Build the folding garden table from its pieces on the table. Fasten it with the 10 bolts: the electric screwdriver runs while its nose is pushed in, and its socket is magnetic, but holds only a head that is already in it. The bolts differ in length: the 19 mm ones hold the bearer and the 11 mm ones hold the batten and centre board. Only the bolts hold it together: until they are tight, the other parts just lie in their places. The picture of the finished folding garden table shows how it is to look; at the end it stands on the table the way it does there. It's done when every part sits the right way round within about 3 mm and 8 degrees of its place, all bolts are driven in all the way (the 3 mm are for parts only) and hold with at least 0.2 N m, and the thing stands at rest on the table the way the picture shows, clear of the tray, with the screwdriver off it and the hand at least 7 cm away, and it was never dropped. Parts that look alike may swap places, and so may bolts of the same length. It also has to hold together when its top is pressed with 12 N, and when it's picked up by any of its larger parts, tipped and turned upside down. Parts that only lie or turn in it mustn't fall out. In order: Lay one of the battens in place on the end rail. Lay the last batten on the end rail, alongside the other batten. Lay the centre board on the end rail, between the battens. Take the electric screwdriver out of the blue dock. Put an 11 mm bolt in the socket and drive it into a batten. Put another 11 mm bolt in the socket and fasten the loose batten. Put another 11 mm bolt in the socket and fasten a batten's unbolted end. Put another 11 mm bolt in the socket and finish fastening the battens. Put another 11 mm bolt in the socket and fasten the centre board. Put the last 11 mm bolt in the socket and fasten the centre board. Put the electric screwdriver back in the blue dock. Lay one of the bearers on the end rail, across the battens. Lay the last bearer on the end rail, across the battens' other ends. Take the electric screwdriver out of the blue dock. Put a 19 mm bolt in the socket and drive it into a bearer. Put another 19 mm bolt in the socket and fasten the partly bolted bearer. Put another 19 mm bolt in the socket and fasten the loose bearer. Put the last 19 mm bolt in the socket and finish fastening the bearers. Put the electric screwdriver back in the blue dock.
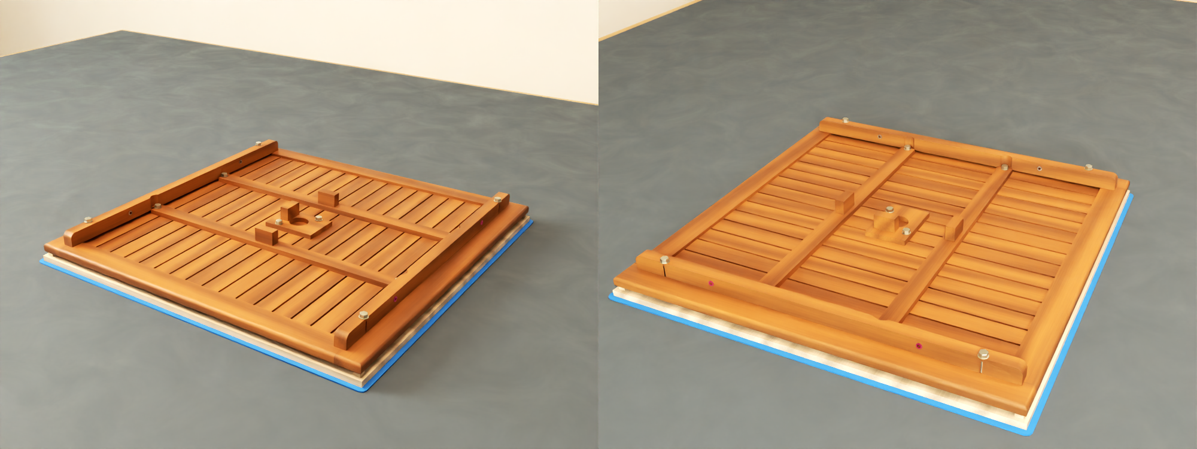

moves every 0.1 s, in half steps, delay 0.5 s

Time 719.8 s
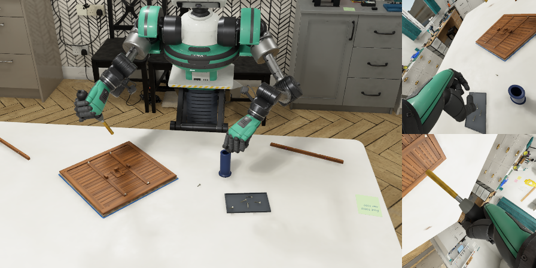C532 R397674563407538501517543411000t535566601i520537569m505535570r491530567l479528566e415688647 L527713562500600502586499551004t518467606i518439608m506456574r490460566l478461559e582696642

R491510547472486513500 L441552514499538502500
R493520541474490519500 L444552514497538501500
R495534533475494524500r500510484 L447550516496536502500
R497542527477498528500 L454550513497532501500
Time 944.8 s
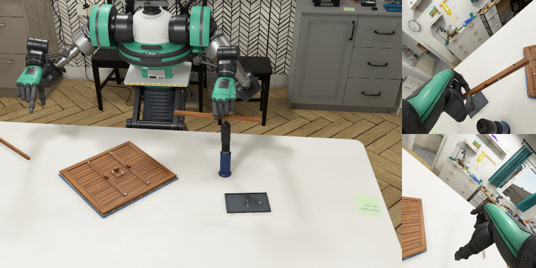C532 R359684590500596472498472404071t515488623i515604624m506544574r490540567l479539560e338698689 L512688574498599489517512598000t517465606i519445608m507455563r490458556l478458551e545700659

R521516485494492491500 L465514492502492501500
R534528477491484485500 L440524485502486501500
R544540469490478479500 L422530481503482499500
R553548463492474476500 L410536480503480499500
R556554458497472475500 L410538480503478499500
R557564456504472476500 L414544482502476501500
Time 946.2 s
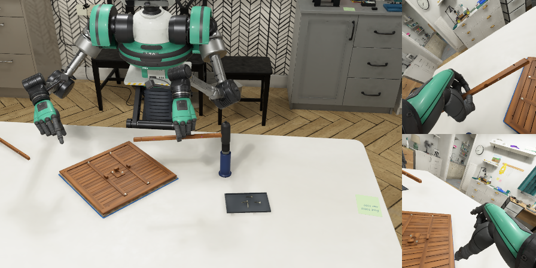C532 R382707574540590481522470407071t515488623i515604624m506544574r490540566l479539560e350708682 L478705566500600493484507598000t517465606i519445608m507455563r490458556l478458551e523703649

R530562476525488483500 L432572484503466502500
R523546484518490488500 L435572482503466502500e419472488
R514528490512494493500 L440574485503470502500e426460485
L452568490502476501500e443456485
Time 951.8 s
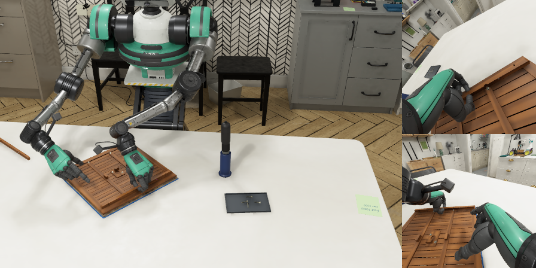C532 R397734564562575523539496408071t515488623i515604624m506544574r490540566l479539560e368698657 L444750558503600496431505572000t517465606i519445608m507455563r490458556l478458551e485689639

L497500498
Lt501496499
L500500500e499492497
L503500499
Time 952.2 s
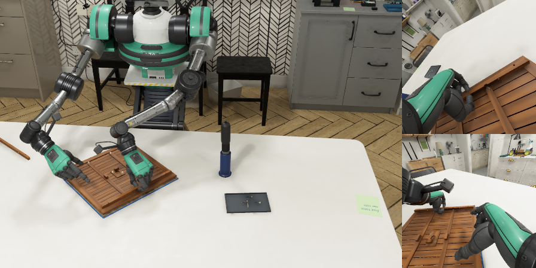C532 R397734564562575523539496408071t515488623i515604624m506544574r490540566l479539560e368698657 L445750559503600496431505572000t517465606i519445608m507455563r490458556l478458551e486688638

hold
L502502501e505494496
L501502503
hold
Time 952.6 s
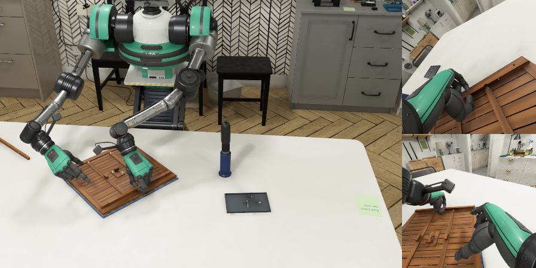C532 R397734564562575523539496408071t515488623i515604624m506544574r490540566l479539560e368698657 L444751558503600496431505572000t517465606i519445608m507455563r490458556l478458551e485687638

Le501492498
hold
hold
Lt501495498
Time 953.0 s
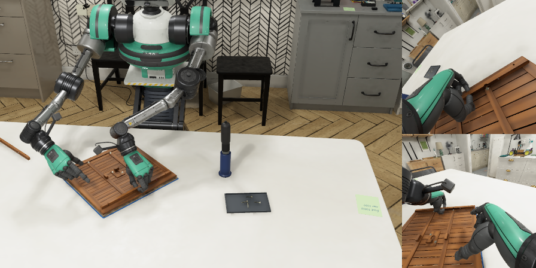C532 R397734564562575523539496408071t515488623i515604624m506544574r490540566l479539560e368698657 L444751558503600496431505572000t517466606i519445608m507455563r490458556l478458551e486685637

hold
hold
hold
hold
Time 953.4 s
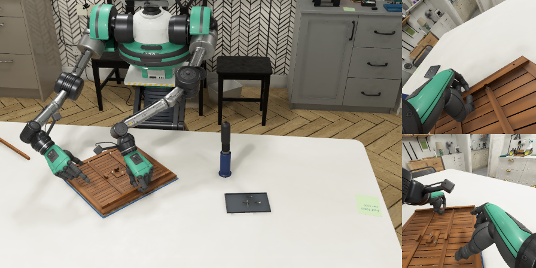C532 R397734564562575523539496408071t515488623i515604624m506544574r490540566l479539560e368698657 L445751558503600496431505572000t517466606i519445607m507455563r490458556l478458551e486684637

Li501505497
hold
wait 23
L499498502
L499496502
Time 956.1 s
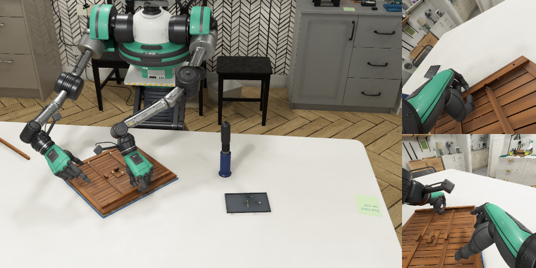C532 R397734564562575523539496408071t515488623i515604624m506544574r490540566l479539560e368698657 L445751558503600496431505572000t517466606i519445607m507455563r490458556l478458551e486684637

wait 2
L501498503
hold
L501500503
L499500502
L497502501
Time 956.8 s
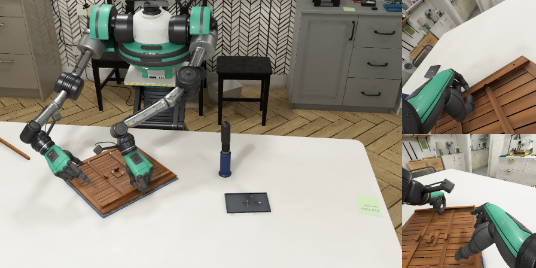C532 R397734564562575523539496408071t515488623i515604624m506544574r490540566l479539560e368698657 L444750559503600496431504572000t517465606i519445608m507455563r490458556l478458551e486684637

hold
L498500499
L499500497
L501500498
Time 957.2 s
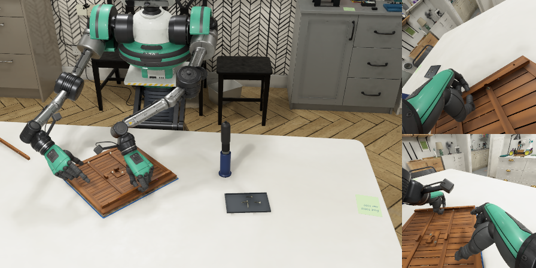C532 R397734564562575523539496408071t515488623i515604624m506544574r490540566l479539560e368698657 L445750559503600496431505572000t517465606i519445608m507455563r490458556l478458551e487684636

hold
L503500502
hold
L501502503
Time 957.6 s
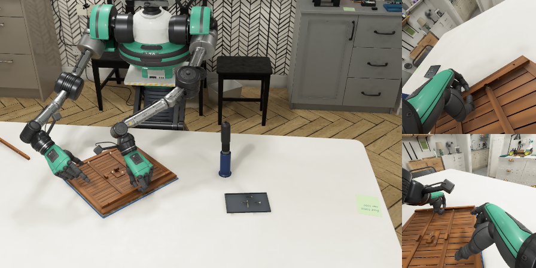C532 R397734564562575523539496408071t515488623i515604624m506544574r490540566l479539560e368698657 L444751559503600496431504572000t517465606i519445608m507455563r490458556l478458551e486684637

L499502502
Lt500495498
hold
hold
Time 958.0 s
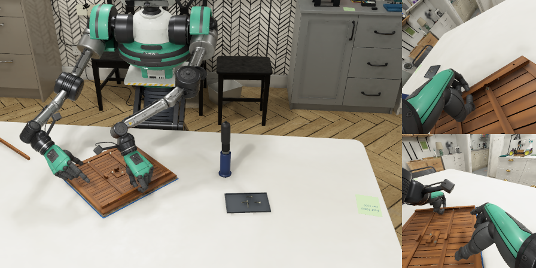C532 R397734564562575523539496408071t515488623i515604624m506544574r490540566l479539560e368698657 L444751558503600496431505572000t518465606i519445608m507455563r490458556l478458551e486684637

hold
hold
hold
hold
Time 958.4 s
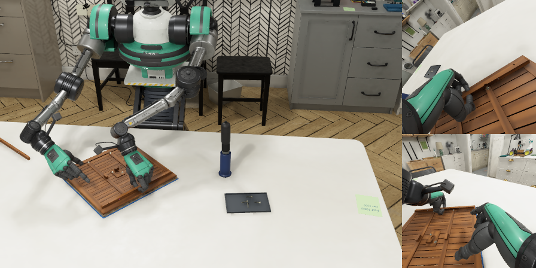C532 R397734564562575523539496408071t515488623i515604624m506544574r490540566l479539560e368698657 L445751559503600496431505572000t517465606i519445608m507455563r490458556l478458551e486684637

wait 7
Li501505498
hold
hold
hold
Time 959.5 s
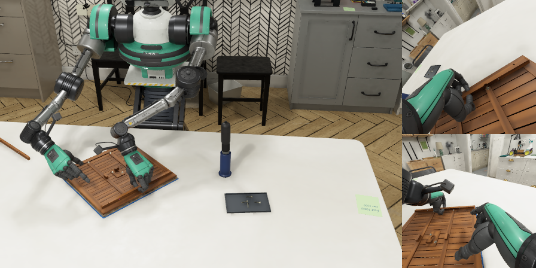C532 R397734564562575523539496408071t515488623i515604624m506544574r490540566l479539560e368698657 L445751559503600496431505572000t517465606i519445608m507455563r490458556l478458551e486684637

hold
hold
hold
L500502500
hold
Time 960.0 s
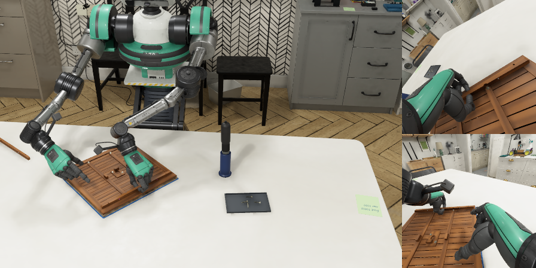C532 R397734564562575523539496408071t515488623i515604624m506544574r490540566l479539560e368698657 L445751559503600496431505572000t517465606i519445608m507455563r490458556l478458551e486684637

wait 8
L500500500
L500498500
L500494500
L498492499
L498488499
L499488502
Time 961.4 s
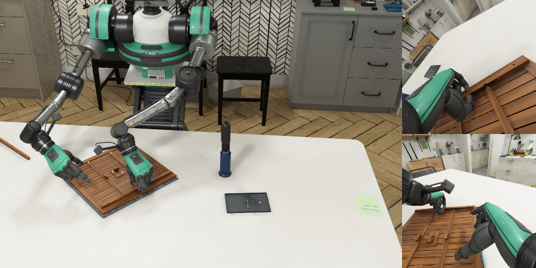C532 R397734564562575523539496408071t515488623i515604624m506544574r490540566l479539560e368698657 L445751559503600496431505572000t517465606i519445608m507455563r490458556l478458551e486684637

L499488502
L500492500
hold
L500498500
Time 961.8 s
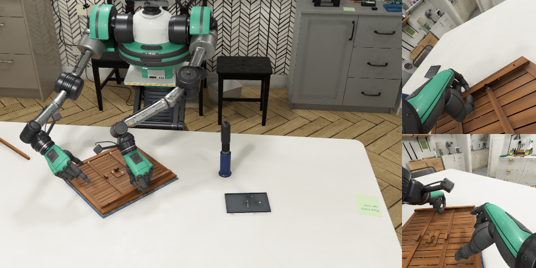C532 R397734564562575523539496408071t515488623i515604624m506544574r490540566l479539560e368698657 L444750559503600496431504572000t517465606i519445608m507455563r490458556l478458551e487684636

hold
hold
hold
hold
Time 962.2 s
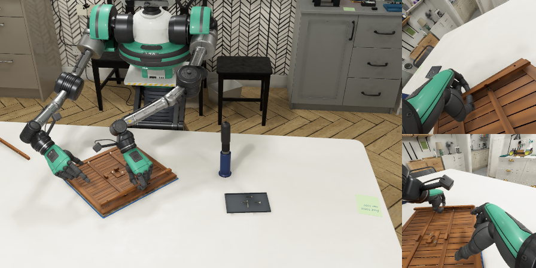C532 R397734564562575523539496408071t515488623i515604624m506544574r490540566l479539560e368698657 L444748559503600496431505572000t517465606i519445608m507455563r490458556l478458551e487683636

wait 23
L500500500498500499500
L502500501497498501500
L503502499496498500500
L506504499497498498500
L504508500497498498500t501495498
L502508501
L500506500
L500504500
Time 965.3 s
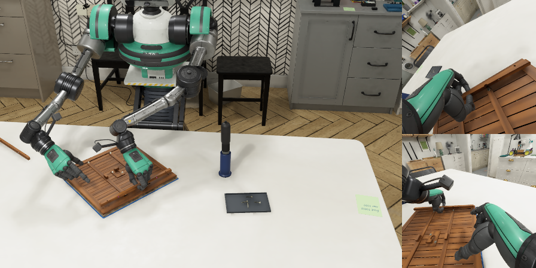C532 R397734564562575523539496408071t515488623i515604624m506544574r490540566l479539560e368698657 L444748559503600495430505571000t517465606i519445608m507455563r490458556l478458551e487683636

L499504502
hold
L498500503
L499500502
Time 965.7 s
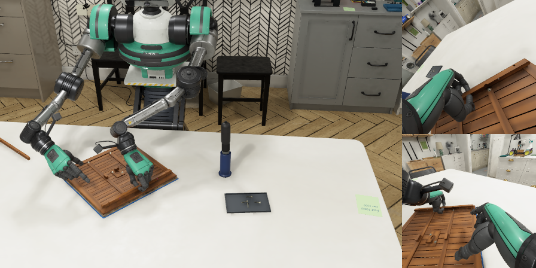C532 R397734564562575523539496408071t515488623i515604624m506544574r490540566l479539560e368698657 L445750558504600493429507570000t517465606i519445608m507455563r490458556l478458551e487684636

hold
hold
hold
L501500503
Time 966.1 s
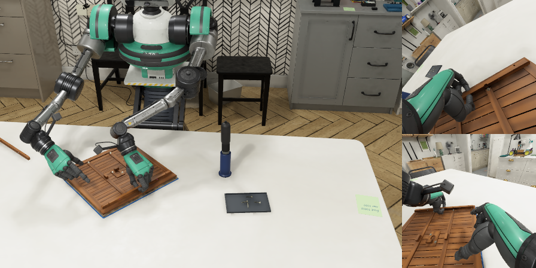C532 R397734564562575523539496408071t515488623i515604624m506544574r490540566l479539560e368698657 L445750558504600493429507570000t517465606i519445608m507455563r490458556l478458551e486684637

hold
L499500502
L498500499
Li501506497
L501500498
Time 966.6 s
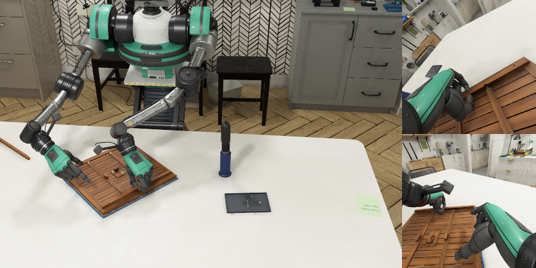C532 R397734564562575523539496408071t515488623i515604624m506544574r490540566l479539560e368698657 L445751559504600493429507570000t517465606i519445608m507455563r490458556l478458551e486684637

hold
L503502499
L503502502
hold
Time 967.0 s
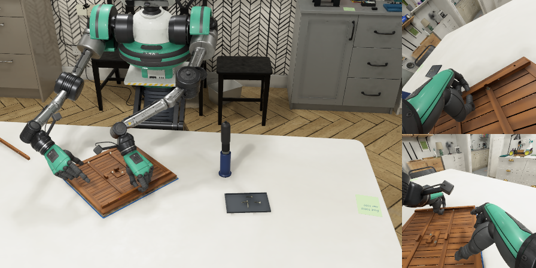C532 R397734564562575523539496408071t515488623i515604624m506544574r490540566l479539560e368698657 L445751559504600493429507570000t517465606i519445608m507455563r490458556l478458551e486685637

hold
L498500499i501505497
hold
hold
hold
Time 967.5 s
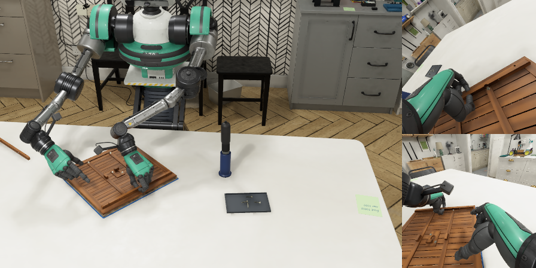C532 R397734564562575523539496408071t515488623i515604624m506544574r490540566l479539560e368698657 L445751559504600493429507570000t517465606i519445608m507455563r490458556l478458551e487685637

hold
hold
hold
hold
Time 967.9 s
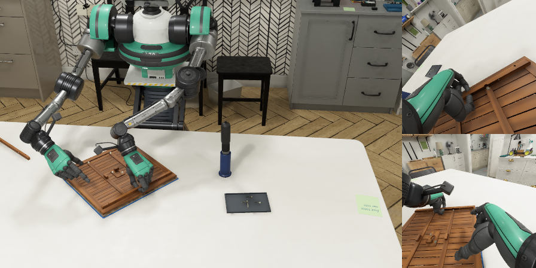C532 R397734564562575523539496408071t515488623i515604624m506544574r490540566l479539560e368698657 L445751559504600493429507570000t517465606i519445608m507455563r490458556l478458551e486685637

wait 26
Lt502495497
L499498502
hold
L498498499t501495498
hold
hold
hold
L500500500
L502500501
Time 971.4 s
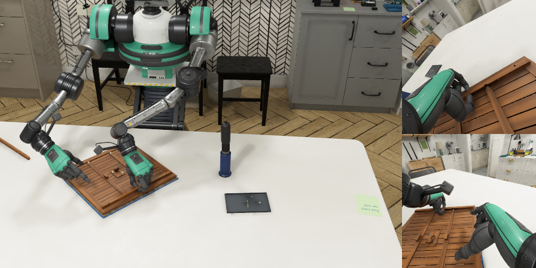C532 R397734564562575523539496408071t515488623i515604624m506544574r490540566l479539560e368698657 L445751559504600493429507570000t518465606i519445608m507455563r490458556l478458551e487685637

L501498503
hold
L499498502
L497498501
hold
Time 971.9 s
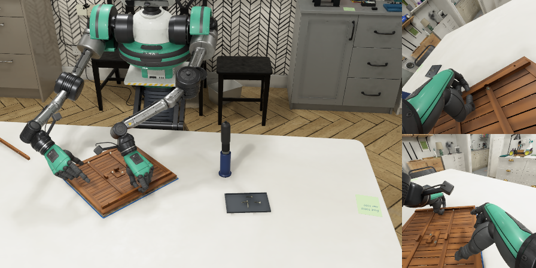C532 R397734564562575523539496408071t515488623i515604624m506544574r490540566l479539560e368698657 L445751559504600493429507570000t517465606i519445608m507455563r490458556l478458551e486685637

hold
L498500499
hold
hold
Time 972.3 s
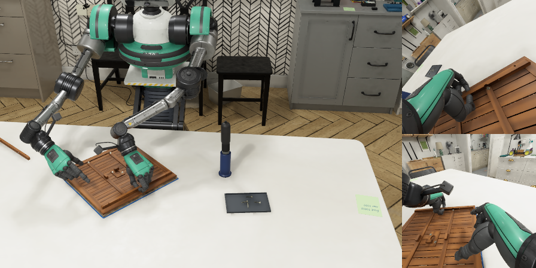C532 R397734564562575523539496408071t515488623i515604624m506544574r490540566l479539560e368698657 L445751559504600493429507570000t517465606i519445608m507455563r490458556l478458551e487685637

hold
hold
hold
hold
hold
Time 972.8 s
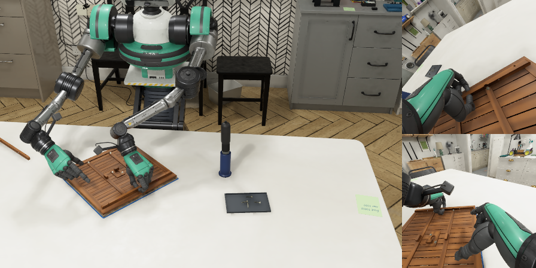C532 R397734564562575523539496408071t515488623i515604624m506544574r490540566l479539560e368698657 L445751559504600493429507570000t517465606i519445608m507455563r490458556l478458551e486685637

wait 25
L500498500
L500494500
L500492500
L498488499
L498488499
L497490501
L499494502
L500496500
hold
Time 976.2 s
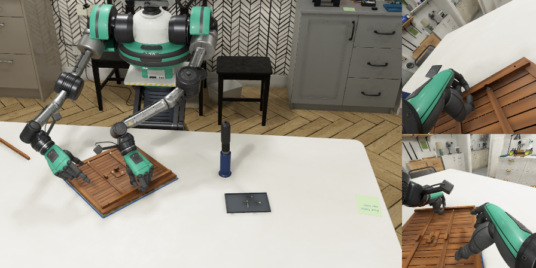C532 R397734564562575523539496408071t515488623i515604624m506544574r490540566l479539560e368698657 L445750559504600493429507570000t517465606i519445608m507455563r490458556l478458551e487685637

hold
hold
hold
hold
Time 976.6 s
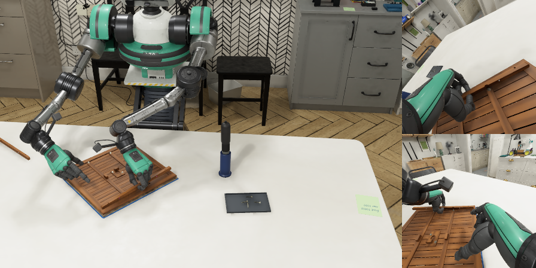C532 R397734564562575523539496408071t515488623i515604624m506544574r490540566l479539560e368698657 L444748559504600493429507570000t517465606i519445608m507455563r490458556l478458551e487684636

hold
hold
hold
hold
hold
Lt501496498
Li501506496
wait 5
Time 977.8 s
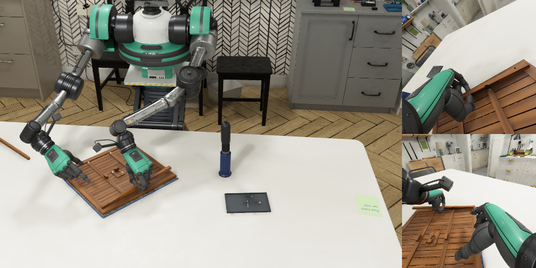C532 R397734564562575523539496408071t515488623i515604624m506544574r490540566l479539560e368698657 L444748559504600493429507570000t517465606i519445608m507455563r490458556l478458551e487684636

hold
hold
hold
hold
Li501505497
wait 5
L500500500
L500502500
L500506500
L500508500
L500508500
L500506500
L500504500
hold
